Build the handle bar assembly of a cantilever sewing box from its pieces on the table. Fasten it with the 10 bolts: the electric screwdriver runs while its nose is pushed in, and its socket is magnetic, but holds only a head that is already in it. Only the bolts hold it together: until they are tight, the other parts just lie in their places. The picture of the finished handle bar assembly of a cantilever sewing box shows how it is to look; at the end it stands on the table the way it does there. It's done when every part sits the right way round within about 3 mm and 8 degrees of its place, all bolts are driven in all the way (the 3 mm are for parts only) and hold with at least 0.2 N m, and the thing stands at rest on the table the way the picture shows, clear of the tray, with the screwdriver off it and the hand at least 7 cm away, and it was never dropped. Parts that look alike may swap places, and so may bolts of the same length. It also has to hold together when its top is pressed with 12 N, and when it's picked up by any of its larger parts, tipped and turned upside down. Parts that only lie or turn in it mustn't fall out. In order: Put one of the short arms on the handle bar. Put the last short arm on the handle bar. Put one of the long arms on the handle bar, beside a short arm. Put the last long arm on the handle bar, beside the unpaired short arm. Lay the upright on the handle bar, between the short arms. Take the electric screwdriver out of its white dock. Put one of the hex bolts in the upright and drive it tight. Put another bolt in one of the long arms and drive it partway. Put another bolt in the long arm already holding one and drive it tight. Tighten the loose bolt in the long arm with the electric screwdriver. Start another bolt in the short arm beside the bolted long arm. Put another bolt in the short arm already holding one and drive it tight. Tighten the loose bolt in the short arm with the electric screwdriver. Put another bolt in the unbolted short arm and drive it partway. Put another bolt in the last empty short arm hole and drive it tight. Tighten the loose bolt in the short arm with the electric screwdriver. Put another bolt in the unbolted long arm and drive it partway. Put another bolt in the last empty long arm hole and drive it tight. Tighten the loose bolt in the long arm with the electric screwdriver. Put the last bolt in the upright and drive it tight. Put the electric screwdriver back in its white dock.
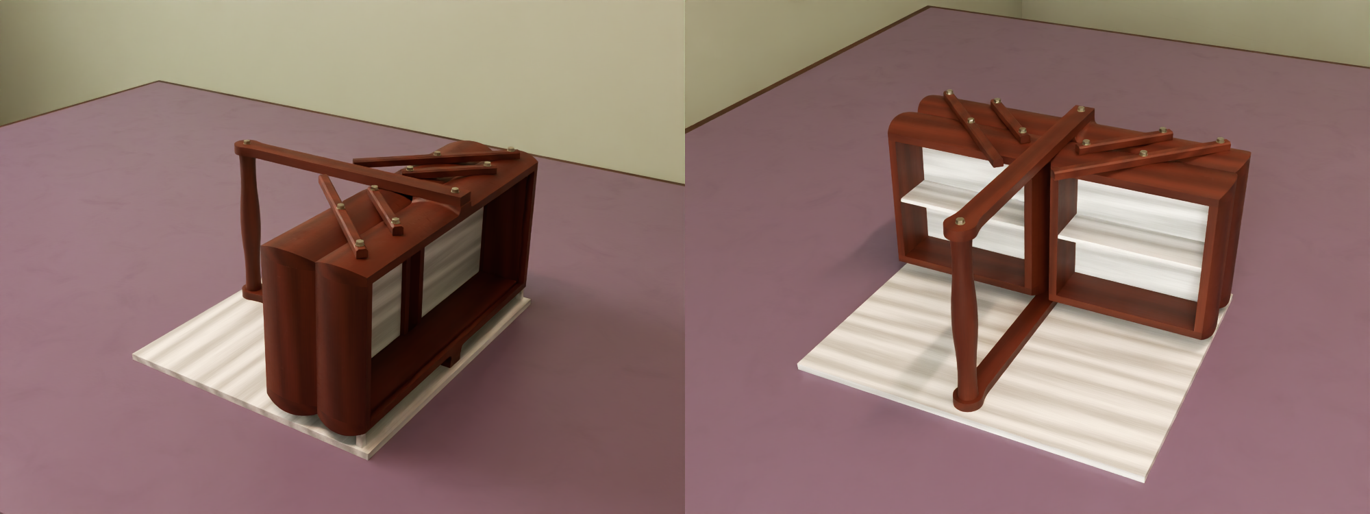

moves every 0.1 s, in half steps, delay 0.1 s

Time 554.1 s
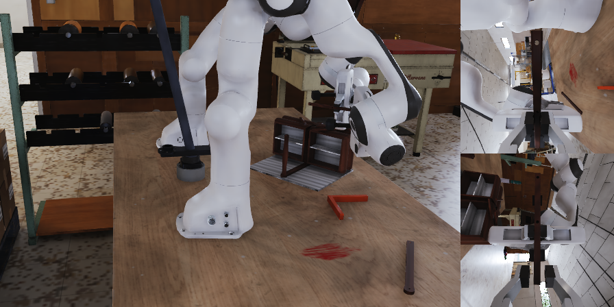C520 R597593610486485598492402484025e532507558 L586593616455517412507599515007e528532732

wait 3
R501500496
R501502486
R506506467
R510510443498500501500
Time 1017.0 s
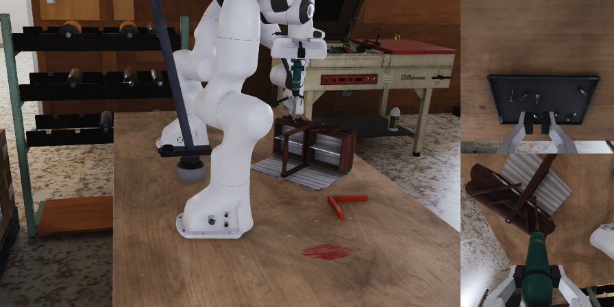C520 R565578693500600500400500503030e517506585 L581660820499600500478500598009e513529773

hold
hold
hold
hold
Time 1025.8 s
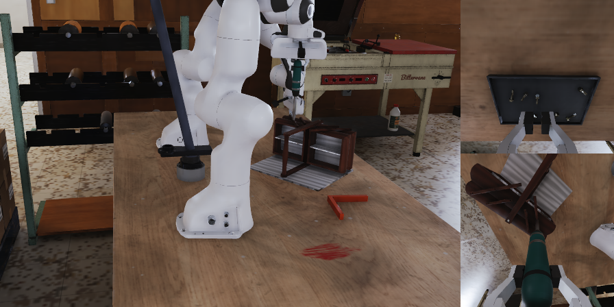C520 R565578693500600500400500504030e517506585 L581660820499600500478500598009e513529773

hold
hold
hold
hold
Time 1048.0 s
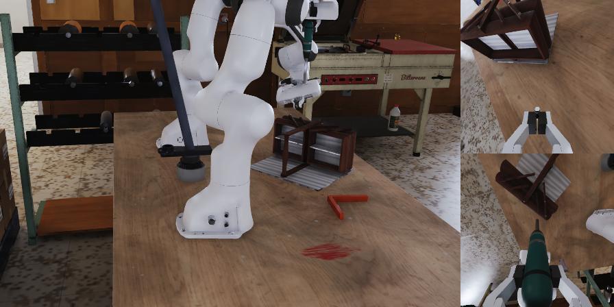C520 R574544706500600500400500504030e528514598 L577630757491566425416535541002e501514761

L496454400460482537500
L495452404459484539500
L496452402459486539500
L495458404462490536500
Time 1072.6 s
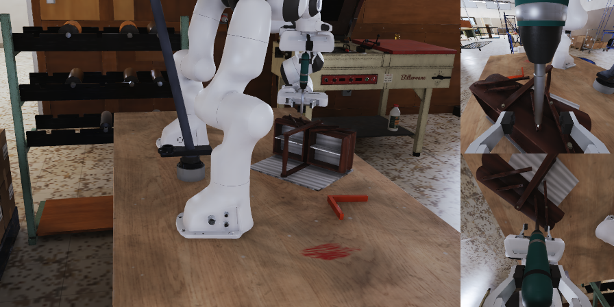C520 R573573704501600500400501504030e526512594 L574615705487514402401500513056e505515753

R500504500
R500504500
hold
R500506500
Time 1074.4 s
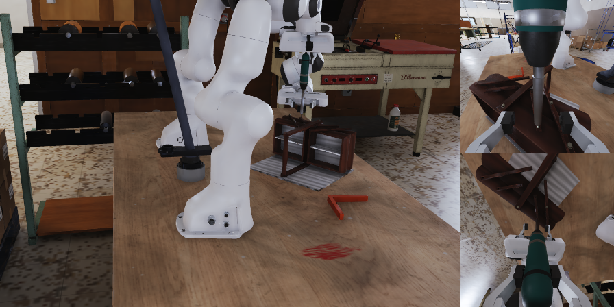C520 R573574704501600500400501504030e526512594 L574615705487514402401500513056e505515753

R500494500
hold
R500496500
hold
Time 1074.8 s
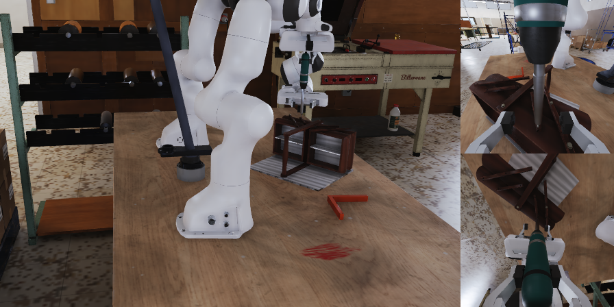C520 R573573704501600500400501504030e526512594 L574615705487514402401500513056e505515753

hold
hold
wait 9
R502498500
hold
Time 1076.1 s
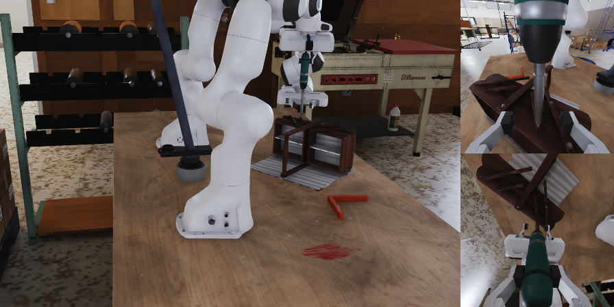C520 R573573704501600500400501504030e526512594 L574615705487514402401500513056e505515753

R502500500
R500502500
hold
R500502500
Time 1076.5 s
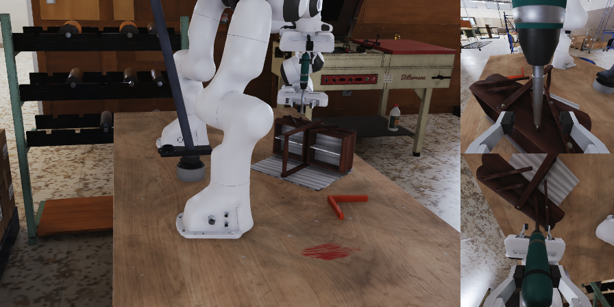C520 R573574704501600500400501504030e526512594 L574615705487514402401500513056e505515753

R500504500
hold
hold
hold
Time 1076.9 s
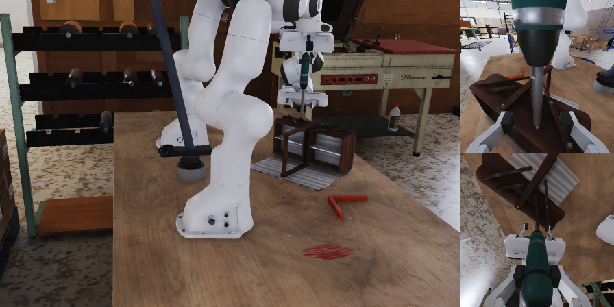C520 R574574704501600500400501504030e526512594 L574615705487514402401500513056e505515753

hold
hold
hold
hold
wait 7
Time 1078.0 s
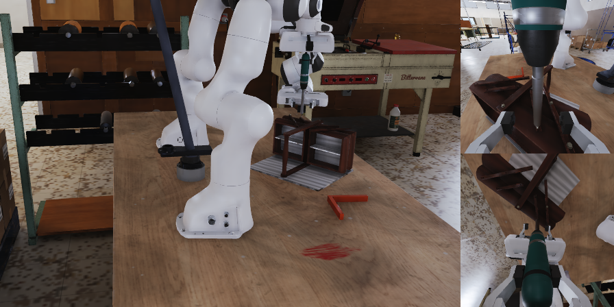C520 R574574704501600500400501504030e526512594 L574615705487514402401500513056e505515753

hold
R500502498
R500496498
R500494500
hold
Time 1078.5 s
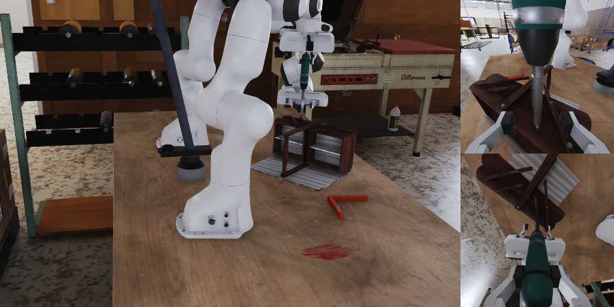C520 R574573704501600500400501504030e526512594 L574615705487514402401500513056e505515753

hold
hold
hold
hold
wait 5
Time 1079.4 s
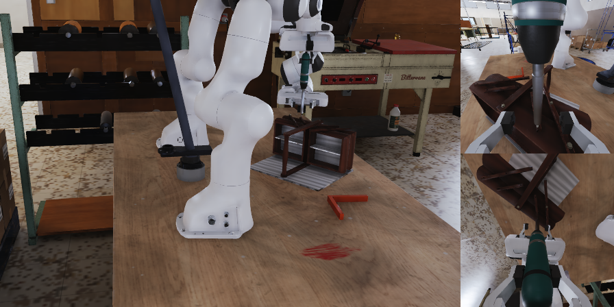C520 R574573704501600500400501504030e526512594 L574615705487514402401500513056e505515753

hold
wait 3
R499498498
hold
hold
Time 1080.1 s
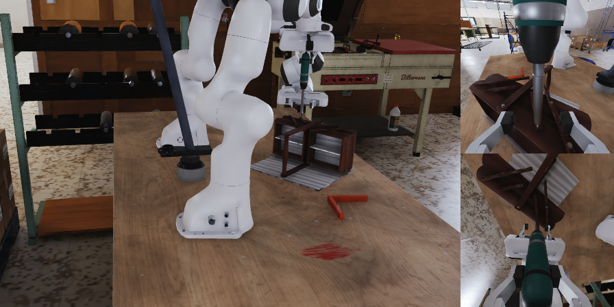C520 R573573704501600500400501504030e526512594 L574615705487514402401500513056e505515753

R500502500
hold
R500504500
hold
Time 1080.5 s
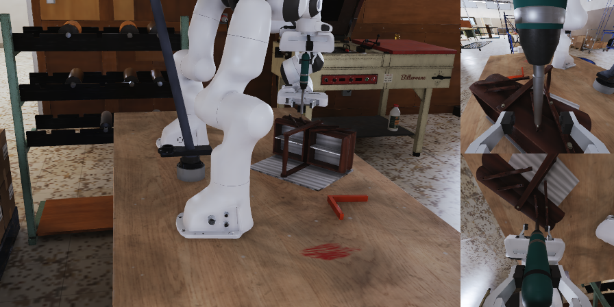C520 R573574704501600500400501504030e526512594 L574615705487514402401500513056e505515753

R500504498
hold
hold
R500506500
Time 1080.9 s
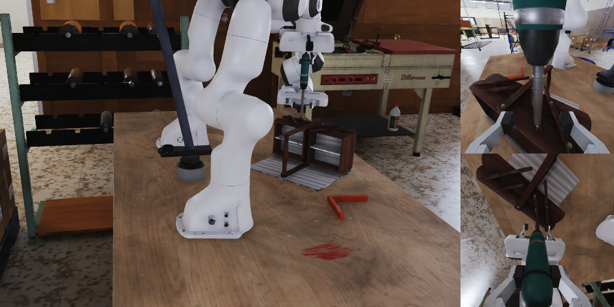C520 R573574704501600500400501504030e526512593 L574615705487514402401500513056e505515753

hold
hold
hold
hold
hold
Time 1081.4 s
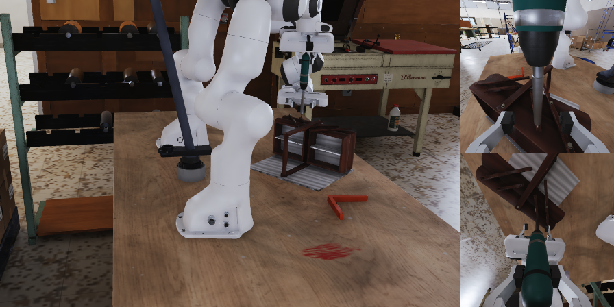C520 R573574704501600500400501504030e526512594 L574615705487514402401500513056e505515753

hold
hold
hold
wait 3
R498502500
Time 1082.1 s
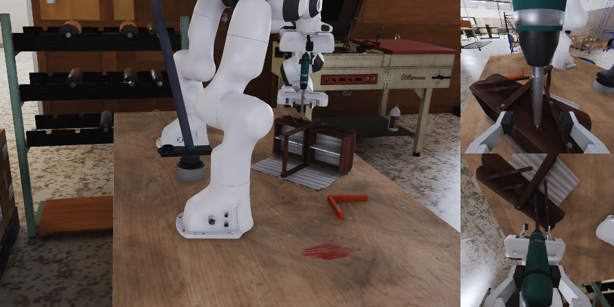C520 R573574704501600500400501504030e526512594 L574615705487514402401500513056e505515753

R498498500
R500494500
hold
R500496500
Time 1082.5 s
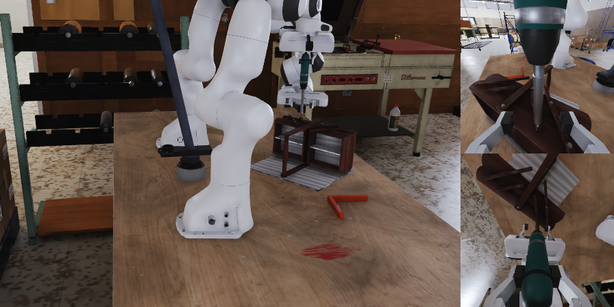C520 R573573704501600500400501504030e526512594 L574615705487514402401500513056e505515753

hold
hold
hold
hold
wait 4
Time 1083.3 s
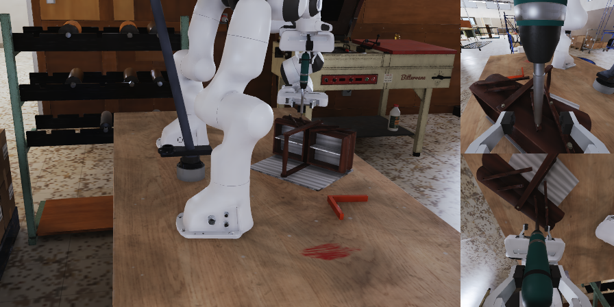C520 R573573704501600500400501504030e526512594 L574615705487514402401500513056e505515753

hold
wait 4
R502498500
hold
R502500500
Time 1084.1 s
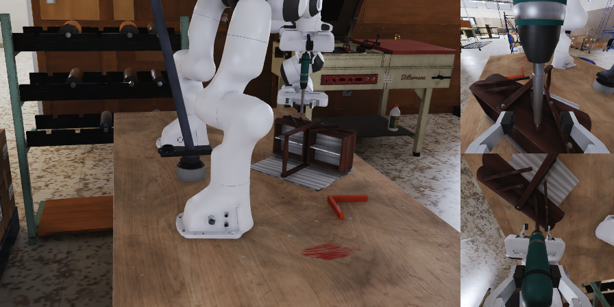C520 R573573704501600500400501504030e526512594 L574615705487514402401500513056e505515753

R500502500
R500504500
R500504500
hold
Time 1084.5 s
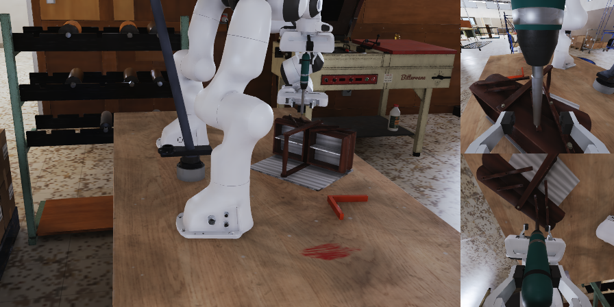C520 R574574704501600500400501504030e526512594 L574615705487514402401500513056e505515753

R500504498
hold
hold
hold
hold
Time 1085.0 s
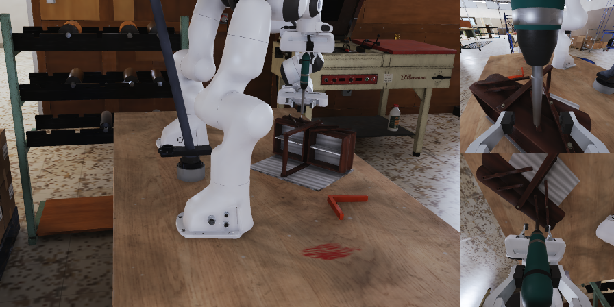C520 R574574704501600500400501504030e526512594 L574615705487514402401500513056e505515753

hold
hold
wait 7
R498502500
R498496500
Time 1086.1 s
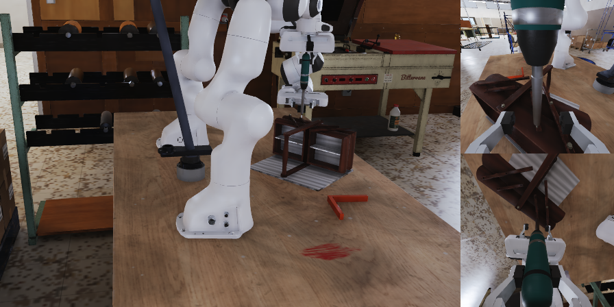C520 R574574704501600500400501504030e526512594 L574615705487514402401500513056e505515753

R500494500
hold
hold
hold
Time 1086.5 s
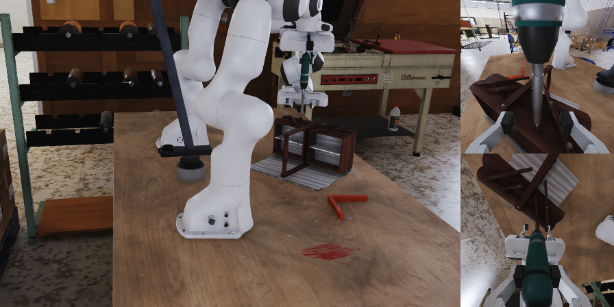C520 R574573704501600500400501504030e526512594 L574615705487514402401500513056e505515753

hold
hold
hold
hold
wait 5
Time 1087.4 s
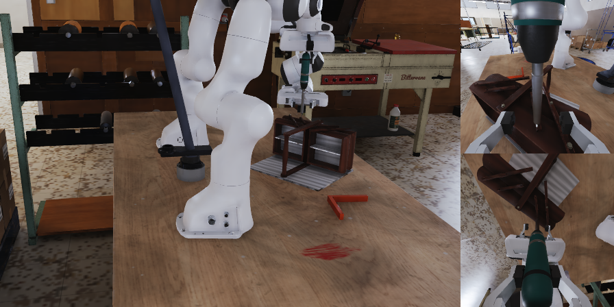C520 R574573704501600500400501504030e526512594 L574615705487514402401500513056e505515753

R498498500
R496496499
R492494500
R488496499
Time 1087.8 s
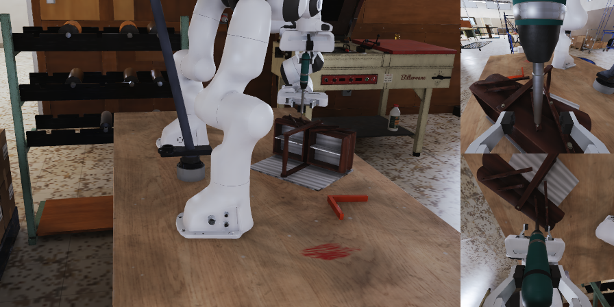C520 R573573704501600500400501504030e526512593 L574615705487514402401500513056e505515753

R486498499
hold
hold
hold
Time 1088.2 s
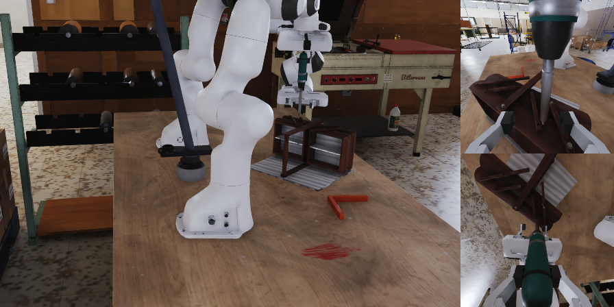C520 R571573704501600500400501504030e525511593 L574615705487514402401500513056e505515753

hold
hold
hold
hold
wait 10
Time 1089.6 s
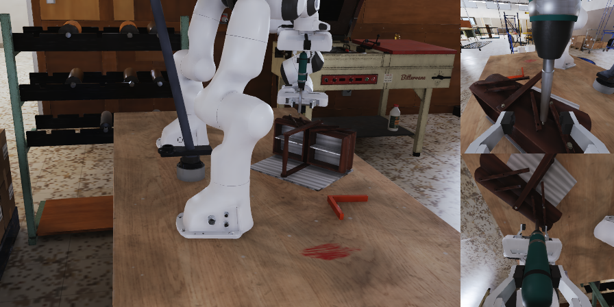C520 R571573704501600500400501504030e525511593 L574615705487514402401500513056e505515753

hold
hold
hold
hold
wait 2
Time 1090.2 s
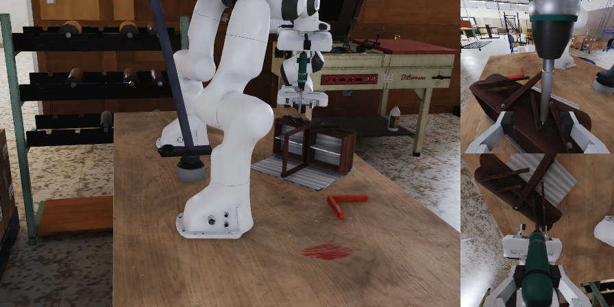C520 R571573704501600500400501504030e525511593 L574615705487514402401500513056e505515753

hold
hold
hold
hold
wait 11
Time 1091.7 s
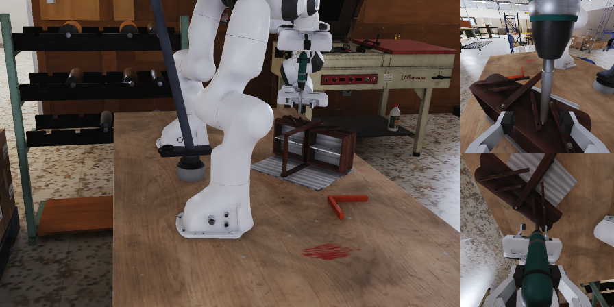C520 R571573704501600500400501504030e525511593 L574615705487514402401500513056e505515753

hold
hold
hold
hold
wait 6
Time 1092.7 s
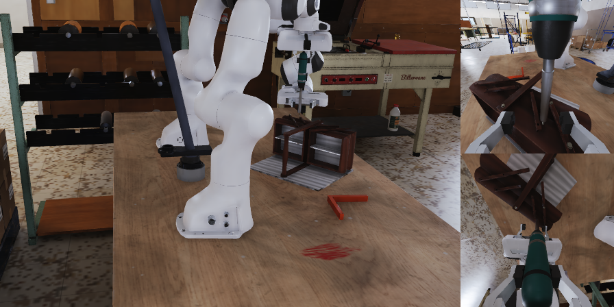C520 R571573704501600500400501504030e525511593 L574615705487514402401500513056e505515753

hold
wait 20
R502498500
R506500501
R510502501
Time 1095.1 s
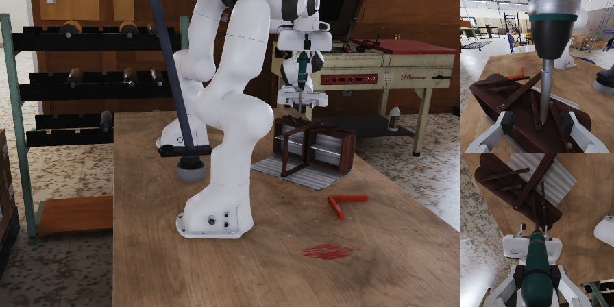C520 R571573704501600500400501504030e525511593 L574615705487514402401500513056e505515753

R510502501
R508500502
R504500501
R500502500
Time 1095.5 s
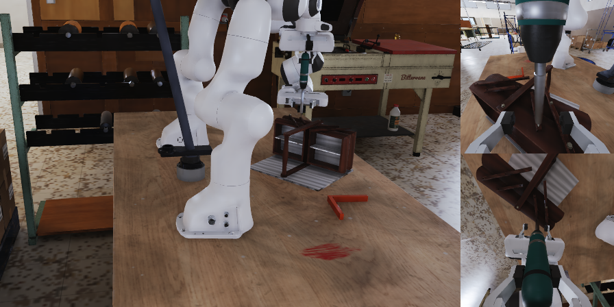C520 R573573704501600500400501504030e526512594 L574615705487514402401500513056e505515753

R500502500
R500502500
R500504500
R500506500
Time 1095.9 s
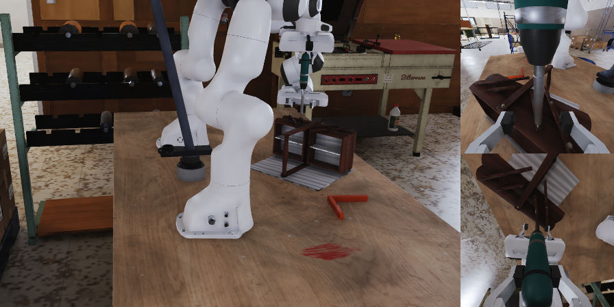C520 R573574704501600500400501504030e526512594 L574615705487514402401500513056e505515753

hold
hold
hold
hold
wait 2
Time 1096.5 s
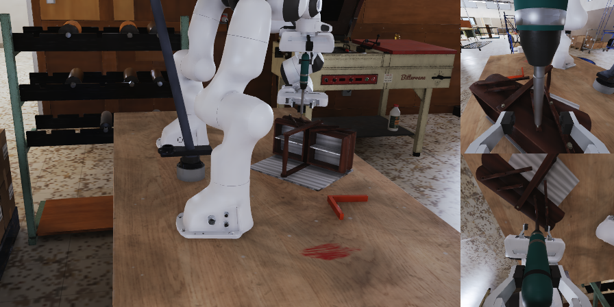C520 R573574704501600500400501504030e526512594 L574615705487514402401500513056e505515753

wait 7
R500502500
R500498500
R500496500
R500494500
hold
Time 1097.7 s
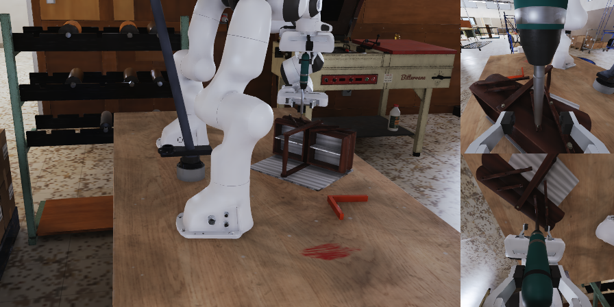C520 R573574704501600500400501504030e526512594 L574615705487514402401500513056e505515753

hold
hold
hold
hold
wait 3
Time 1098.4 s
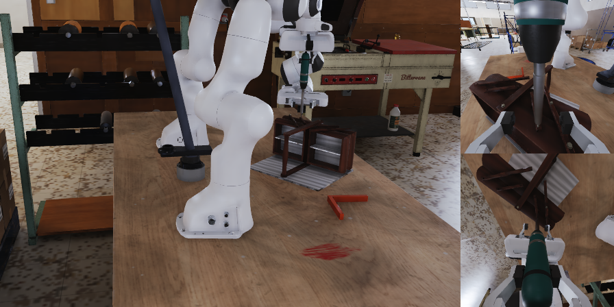C520 R573573704501600500400501504030e526512594 L574615705487514402401500513056e505515753

hold
hold
hold
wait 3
R500498498
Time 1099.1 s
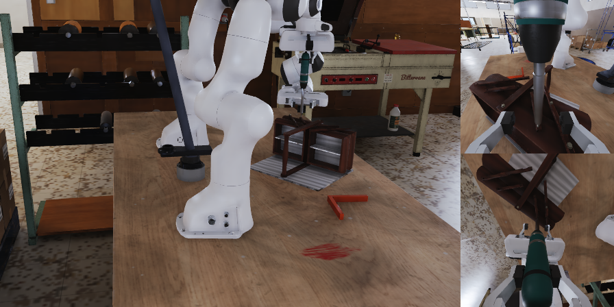C520 R573573704501600500400501504030e526512594 L574615705487514402401500513056e505515753

hold
R500500498
hold
R500502500
R500502500
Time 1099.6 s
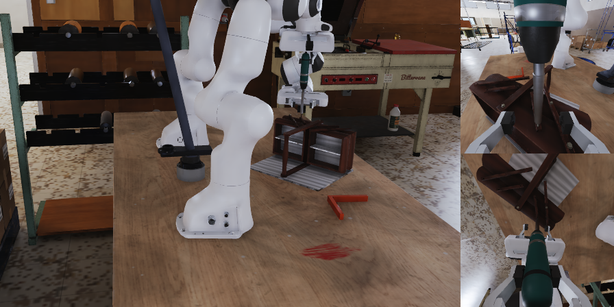C520 R573573704501600500400501504030e526512593 L574615705487514402401500513056e505515753

R500504500
R498506500
hold
hold
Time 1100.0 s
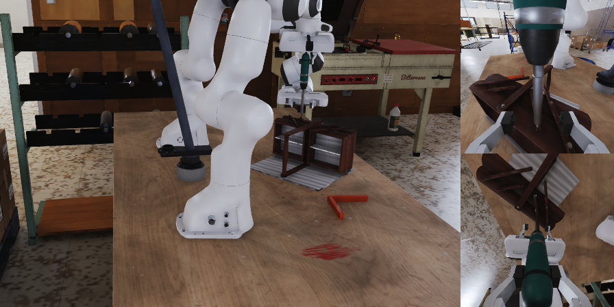C520 R573574704501600500400501504030e526512593 L574615705487514402401500513056e505515753

hold
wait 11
R500502500
R500498500
R500496500
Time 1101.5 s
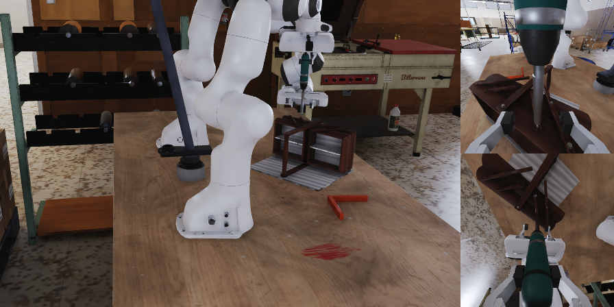C520 R573574704501600500400501504030e526512593 L574615705487514402401500513056e505515753

hold
R500496500
hold
R500496500
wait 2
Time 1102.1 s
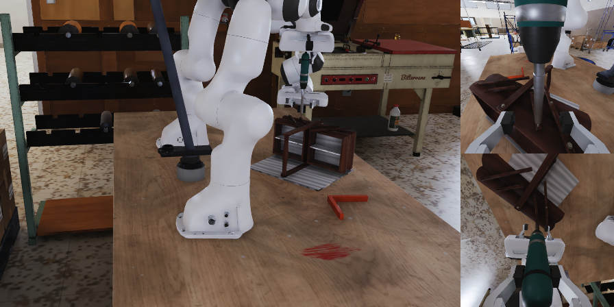C520 R573573704501600500400501504030e526512594 L574615705487514402401500513056e505515753

hold
hold
hold
hold
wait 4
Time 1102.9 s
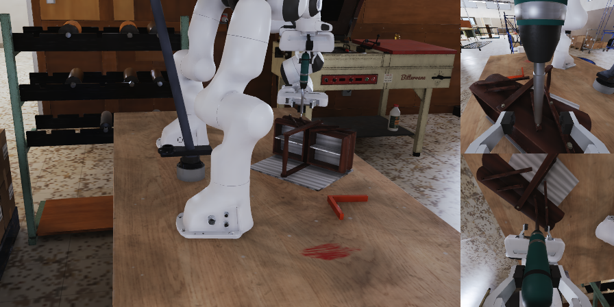C520 R573573704501600500400501504030e526512593 L574615705487514402401500513056e505515753

hold
R502498500
R502500500
hold
R500502500
R500502500
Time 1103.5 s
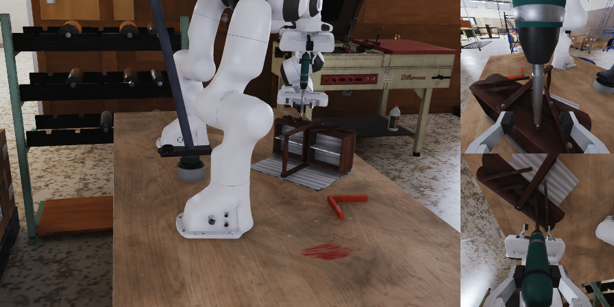C520 R573573704501600500400501504030e526512594 L574615705487514402401500513056e505515753

R500504500
hold
R500506498
hold
